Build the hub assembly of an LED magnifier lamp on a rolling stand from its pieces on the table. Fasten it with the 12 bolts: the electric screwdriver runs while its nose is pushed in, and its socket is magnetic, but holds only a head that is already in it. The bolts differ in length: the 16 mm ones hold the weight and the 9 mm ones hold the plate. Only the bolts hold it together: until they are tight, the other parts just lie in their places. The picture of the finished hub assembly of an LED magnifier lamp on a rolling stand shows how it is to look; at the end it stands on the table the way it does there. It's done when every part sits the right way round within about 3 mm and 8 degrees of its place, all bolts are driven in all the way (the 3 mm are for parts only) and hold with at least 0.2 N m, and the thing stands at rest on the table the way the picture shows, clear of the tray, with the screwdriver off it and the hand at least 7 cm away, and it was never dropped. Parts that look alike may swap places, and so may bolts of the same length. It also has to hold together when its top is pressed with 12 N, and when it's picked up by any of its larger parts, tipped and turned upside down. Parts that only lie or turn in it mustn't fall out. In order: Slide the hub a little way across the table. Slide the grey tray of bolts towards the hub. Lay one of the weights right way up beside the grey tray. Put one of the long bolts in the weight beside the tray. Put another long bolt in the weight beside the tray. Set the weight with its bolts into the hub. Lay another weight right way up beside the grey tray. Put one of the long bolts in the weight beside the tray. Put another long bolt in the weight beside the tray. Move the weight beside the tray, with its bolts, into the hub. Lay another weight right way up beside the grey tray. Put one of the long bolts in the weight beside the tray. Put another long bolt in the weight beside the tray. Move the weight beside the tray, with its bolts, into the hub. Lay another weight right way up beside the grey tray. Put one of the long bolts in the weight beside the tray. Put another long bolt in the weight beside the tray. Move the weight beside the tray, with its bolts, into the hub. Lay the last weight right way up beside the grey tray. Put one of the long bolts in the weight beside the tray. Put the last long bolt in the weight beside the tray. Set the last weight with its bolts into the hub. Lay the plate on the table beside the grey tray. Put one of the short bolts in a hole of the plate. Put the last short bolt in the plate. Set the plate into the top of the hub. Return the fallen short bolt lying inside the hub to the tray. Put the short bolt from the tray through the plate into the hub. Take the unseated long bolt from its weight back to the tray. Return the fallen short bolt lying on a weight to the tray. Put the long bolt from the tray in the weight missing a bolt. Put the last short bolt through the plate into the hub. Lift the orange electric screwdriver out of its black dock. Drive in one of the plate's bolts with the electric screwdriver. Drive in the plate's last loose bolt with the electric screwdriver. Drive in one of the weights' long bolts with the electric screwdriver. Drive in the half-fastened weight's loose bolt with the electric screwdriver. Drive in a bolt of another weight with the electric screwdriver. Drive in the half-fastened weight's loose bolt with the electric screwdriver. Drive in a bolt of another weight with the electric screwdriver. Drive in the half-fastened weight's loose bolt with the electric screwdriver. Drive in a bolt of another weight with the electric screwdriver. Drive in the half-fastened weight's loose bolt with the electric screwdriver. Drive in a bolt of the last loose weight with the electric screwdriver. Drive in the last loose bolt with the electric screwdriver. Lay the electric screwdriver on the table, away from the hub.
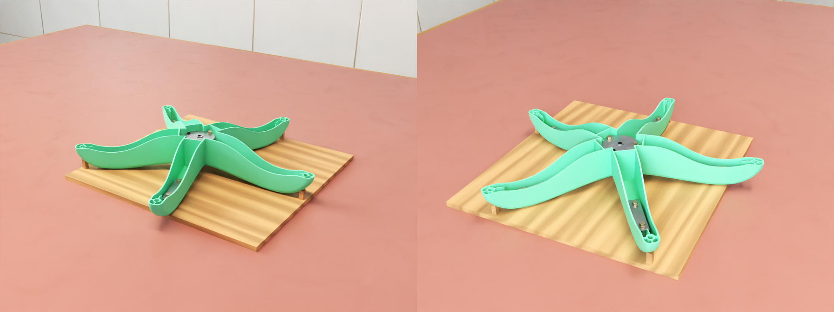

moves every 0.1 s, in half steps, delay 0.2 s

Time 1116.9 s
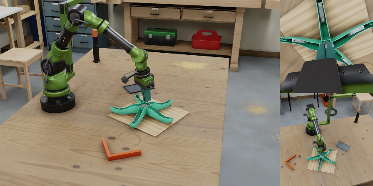C526 R506688609515598510553500415006e434587614

R497514498
R500508500
hold
hold
